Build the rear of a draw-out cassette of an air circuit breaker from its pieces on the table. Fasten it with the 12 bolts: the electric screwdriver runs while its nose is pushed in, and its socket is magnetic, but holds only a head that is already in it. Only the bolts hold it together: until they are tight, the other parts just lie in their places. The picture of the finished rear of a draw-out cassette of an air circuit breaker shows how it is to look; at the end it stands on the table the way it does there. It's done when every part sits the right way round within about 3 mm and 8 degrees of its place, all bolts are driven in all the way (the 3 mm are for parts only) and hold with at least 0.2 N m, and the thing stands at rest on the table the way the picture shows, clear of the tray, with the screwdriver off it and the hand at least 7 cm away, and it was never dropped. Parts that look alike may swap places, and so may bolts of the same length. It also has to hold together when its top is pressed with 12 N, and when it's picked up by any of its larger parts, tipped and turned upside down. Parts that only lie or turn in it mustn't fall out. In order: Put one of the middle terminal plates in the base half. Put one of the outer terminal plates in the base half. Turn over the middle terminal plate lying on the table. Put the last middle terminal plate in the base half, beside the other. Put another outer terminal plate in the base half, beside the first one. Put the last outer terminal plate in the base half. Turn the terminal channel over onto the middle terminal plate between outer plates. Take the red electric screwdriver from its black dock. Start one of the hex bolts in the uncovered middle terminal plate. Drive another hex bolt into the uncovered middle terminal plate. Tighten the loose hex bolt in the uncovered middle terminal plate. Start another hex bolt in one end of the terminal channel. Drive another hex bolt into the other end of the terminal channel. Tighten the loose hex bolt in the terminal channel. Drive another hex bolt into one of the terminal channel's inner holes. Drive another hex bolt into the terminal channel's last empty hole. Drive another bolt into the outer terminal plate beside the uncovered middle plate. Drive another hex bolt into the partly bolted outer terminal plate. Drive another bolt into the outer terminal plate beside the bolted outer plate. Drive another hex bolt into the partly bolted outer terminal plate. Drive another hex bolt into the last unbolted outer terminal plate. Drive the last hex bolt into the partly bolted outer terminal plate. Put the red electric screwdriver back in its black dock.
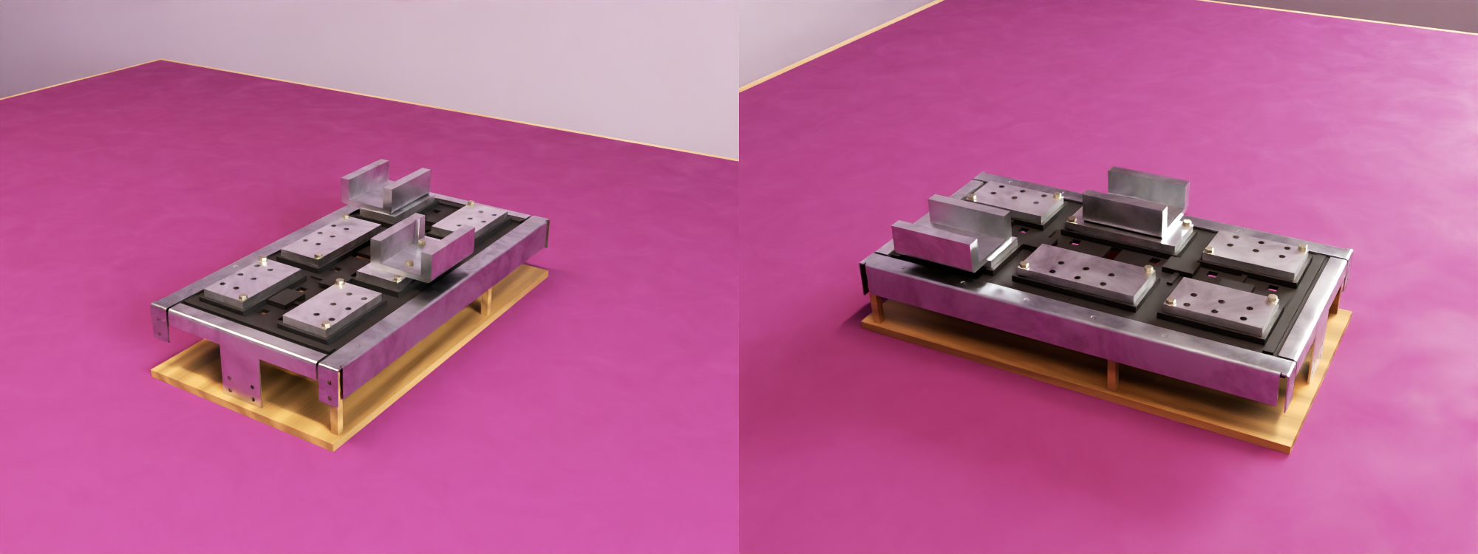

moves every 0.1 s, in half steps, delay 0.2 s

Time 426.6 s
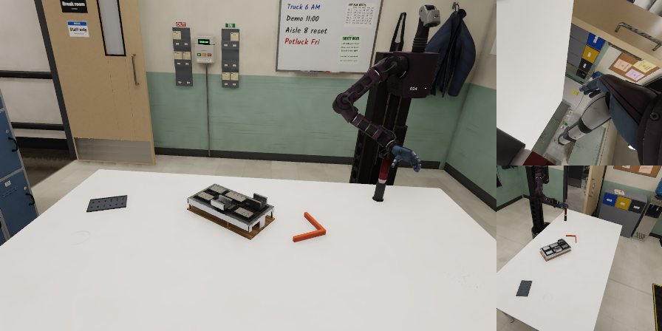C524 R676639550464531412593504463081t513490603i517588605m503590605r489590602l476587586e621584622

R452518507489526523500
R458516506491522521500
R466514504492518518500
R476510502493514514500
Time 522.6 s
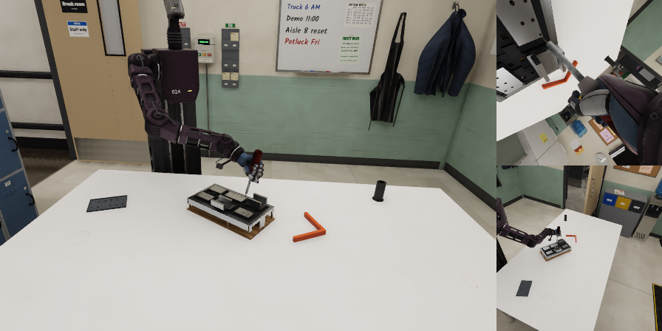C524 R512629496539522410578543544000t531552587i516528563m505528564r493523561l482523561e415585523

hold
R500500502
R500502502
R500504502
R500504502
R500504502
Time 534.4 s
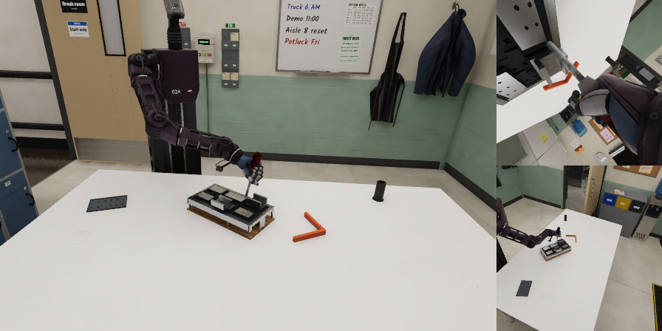C524 R512631496539522410579543544000t531552587i516528563m505528564r493522561l482523561e415587525

R477492506497498478500
R475492506496500476500
R477492506497500478500
R481494507497500480500
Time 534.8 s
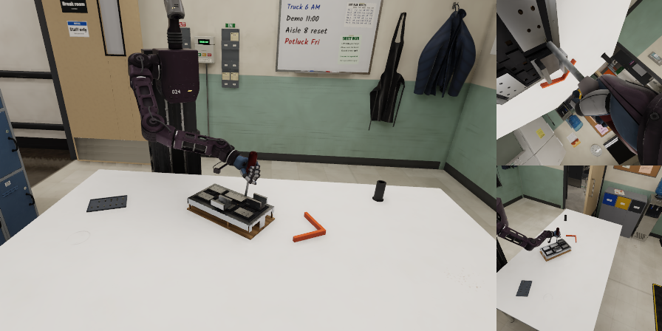C524 R509630496541516410583535544000t531552587i516528563m505528564r493522561l482523561e409592526

R487496507497500486500
R493498506498500492500
hold
hold
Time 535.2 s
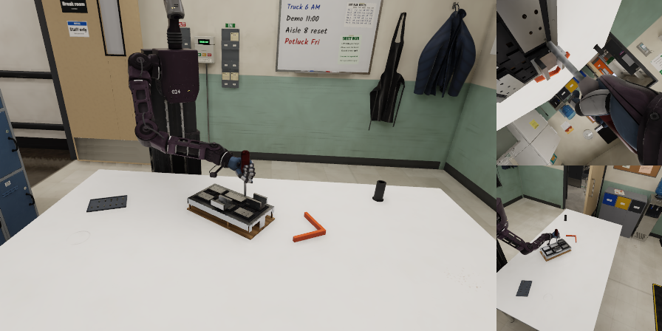C524 R505629497542508410587524543000t531552587i516528563m505528564r493522561l482523561e403599530

hold
hold
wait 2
Ri501511483
hold
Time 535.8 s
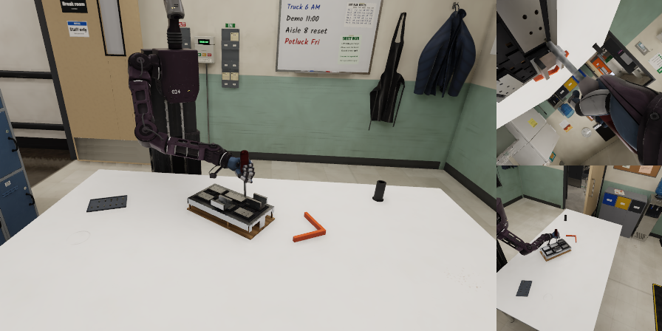C524 R505629497542507410587523543000t531552587i516528563m505528564r493522561l482523561e402600531

hold
hold
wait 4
Rr499512481
hold
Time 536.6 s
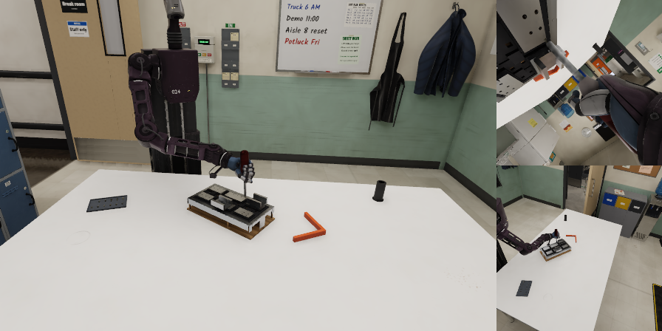C524 R505629497542507410587523543000t531552587i516528563m505528564r493522561l482523561e402600531

Rm501507478
hold
R500494502t497510494
R500490502i502511483
R509490502502500508500
R518496500504500518500
R527502500506500523500
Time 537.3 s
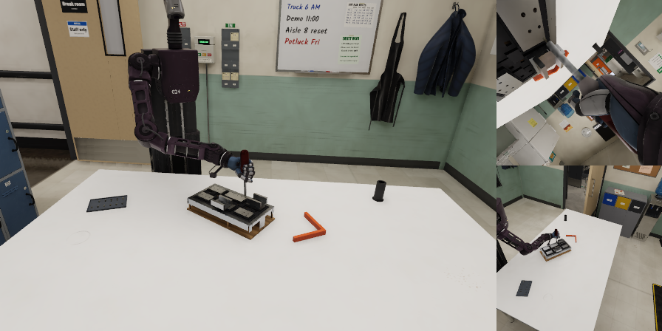C524 R505628497542507410587523543000t531552587i516528563m505528564r493523561l482523561e402599531

R525504500504500526500m500507478
R523504501504500526500
R520502499506500525500r498512480
R516500500506500517500
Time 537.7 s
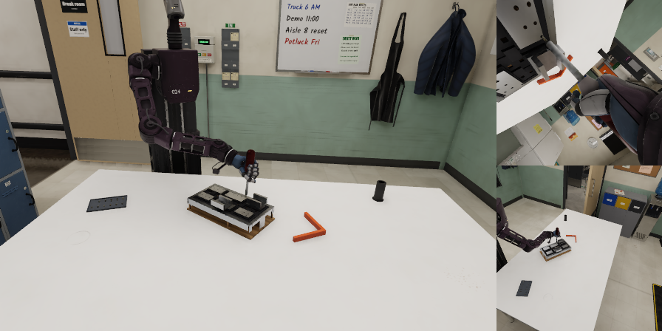C524 R509629496541515410583534543000t531552587i516528563m505528564r493523561l482523561e409593526

hold
hold
hold
R499498502
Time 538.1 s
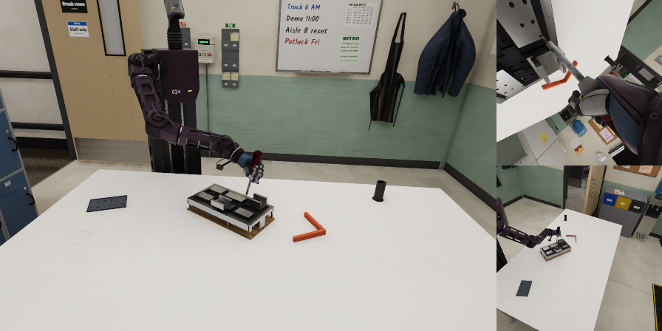C524 R512630496539522410579543544000t531552587i516528563m505528564r493523561l482523561e415587524

Ri501511483
hold
Rt498510494
hold
hold
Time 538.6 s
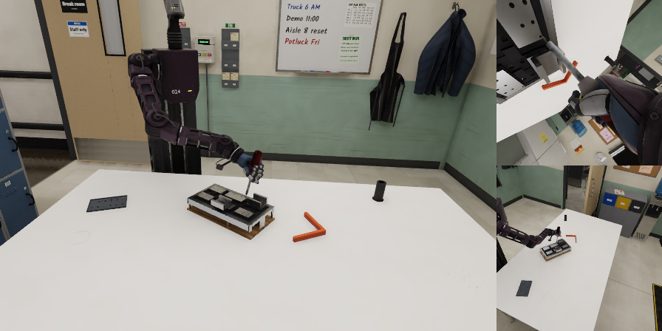C524 R512630496539522410579542544000t531552587i516528563m505528564r493523561l482523561e415587524

hold
hold
hold
hold
hold
Rm500507478
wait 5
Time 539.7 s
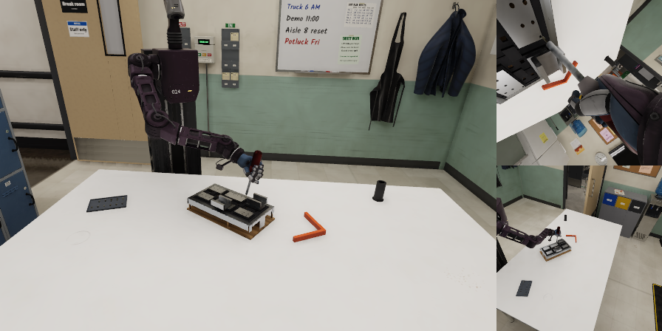C524 R512630496539522410579542544000t531552587i516528563m505528564r493523561l482523561e415587524

R499500502
hold
R499502502
R500502502
R500502502
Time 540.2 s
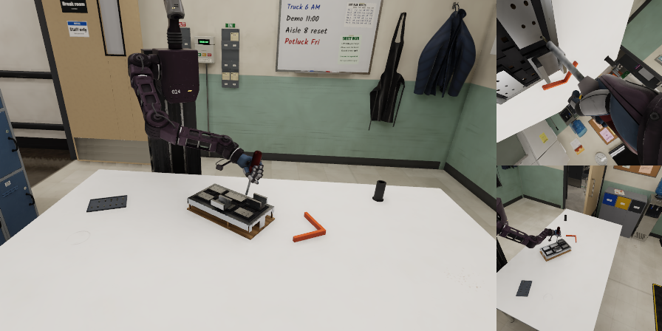C524 R512630496539522410579542544000t531552587i516528563m505528564r493523561l482523561e414587524

R499502502
hold
R500498502r499512480
hold
R501498504l499512476
hold
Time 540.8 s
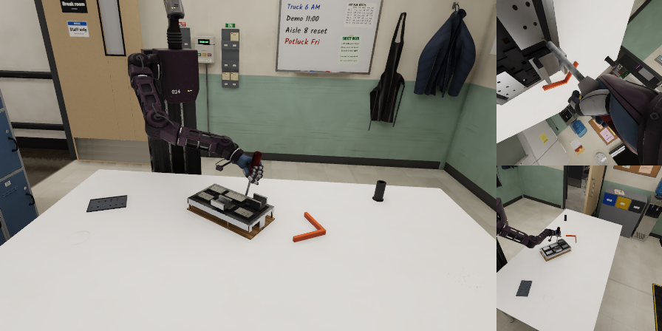C524 R512631496539522410579542545000t531552587i516528563m505528564r493523561l482523561e415587524

hold
hold
Rl498511476
hold
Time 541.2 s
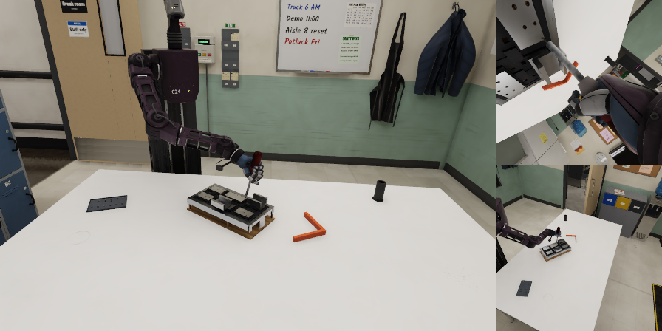C524 R512631496539522410579543545000t531552587i516528563m505528564r493523561l483523561e415587524

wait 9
R501500504r498512480
R503500503
hold
R504498501
hold
R500496502500500498500
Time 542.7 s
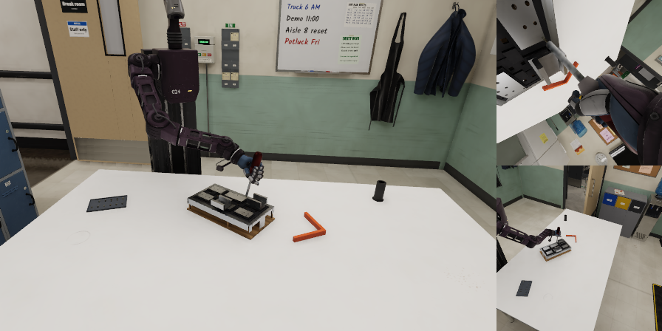C524 R512631496539522410579543545000t531552587i516528563m505528564r493522561l482523561e415588525

R491492504498500490500t497510494
R481492507496500482500
R477492507496500476500
R475492506496500474500
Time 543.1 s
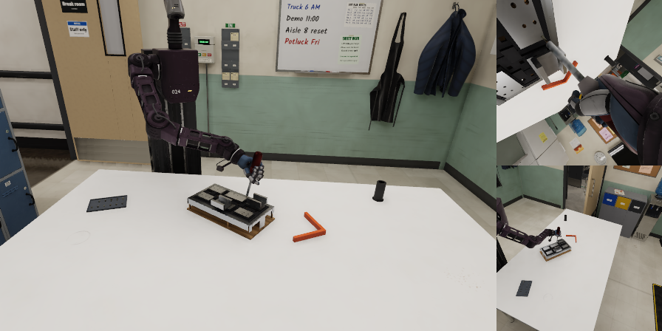C524 R512630496539520410580541544000t531552587i516528563m505528564r493522561l482523561e414589525

R477492506496500476500
R479494505495500481500
R487496505497500486500
R493500504498500492500
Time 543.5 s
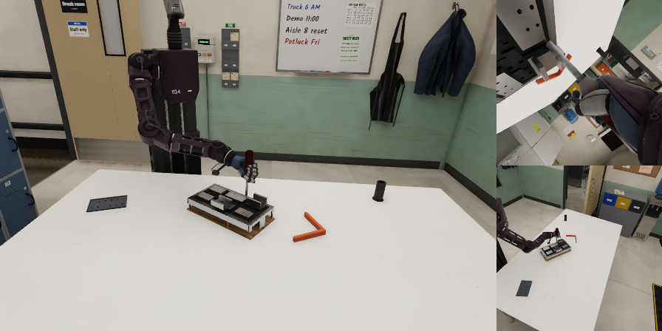C524 R507629496542511410586528543000t531552587i516528563m505528564r493522561l482523561e406596529

R499500502
hold
hold
hold
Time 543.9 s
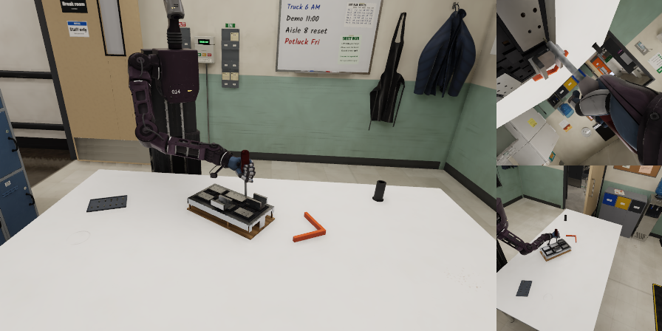C524 R505628497543507410587523543000t531552587i516528563m505528564r493522561l482523561e403600532

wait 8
Rt498510494
hold
hold
hold
hold
hold
R502500500
R502502501
R502502501
R503502503
hold
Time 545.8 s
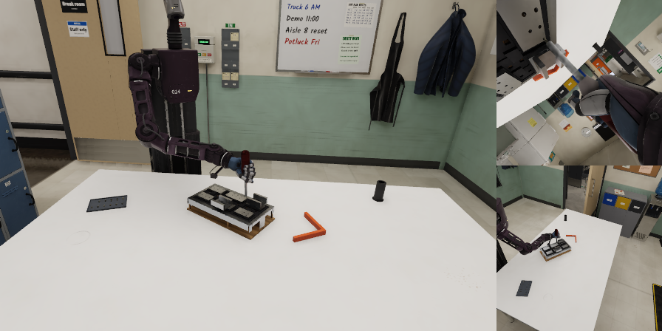C524 R506629496543507410587523543000t531552587i516528563m505528564r493522561l482523561e403600532

R501500506r499512480
R497500505
hold
R496500501
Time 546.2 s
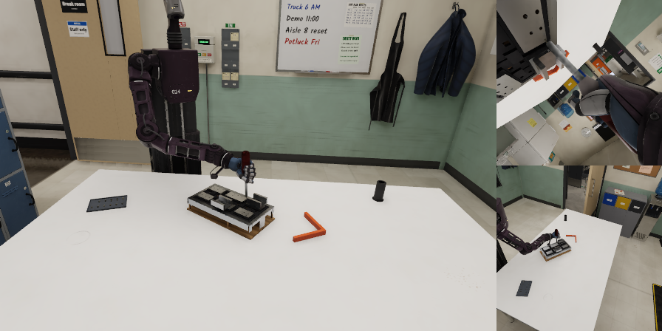C524 R506629497543507410587523543000t531552587i516528563m505528564r493522561l482523561e403600532

R498500500
hold
R500500500
R502500501
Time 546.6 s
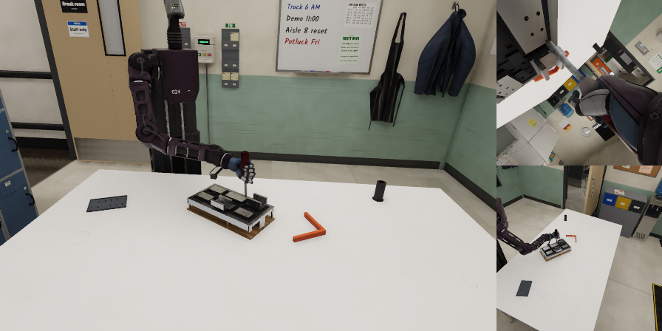C524 R505630497543507410587523543000t531552587i516528563m505528564r493523561l482523561e403601532

hold
R502500501
hold
hold
Rm501507478
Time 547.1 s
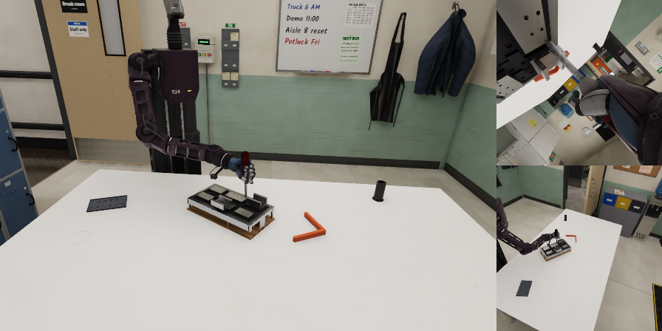C524 R505630497543507410587523543000t531552587i516528563m505528564r493523561l482523561e403600532

Rl499512476
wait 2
R500502502
hold
R500504502
R502504501m500507478l498511476
R503504503r498511479
R503504503
hold
R501504504
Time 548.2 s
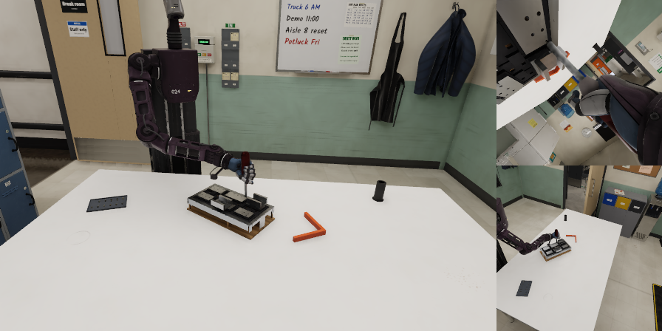C524 R506630497543508410587523543000t531552587i516528563m505528564r493522561l482523561e404600532

Ri502510482
R499504504
hold
R500504502
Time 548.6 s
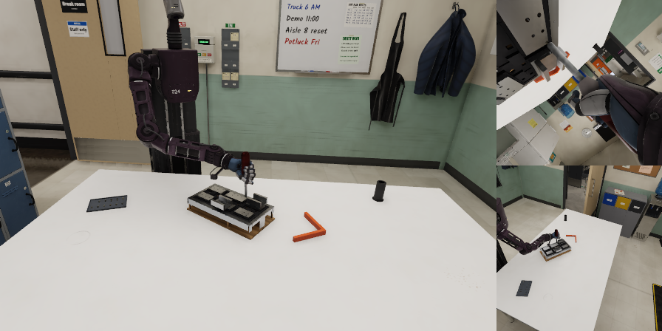C524 R506630497543508410587523543000t531552587i516528563m505528563r493522560l482523561e404601533

Rr499512480
Rt497511493
hold
hold
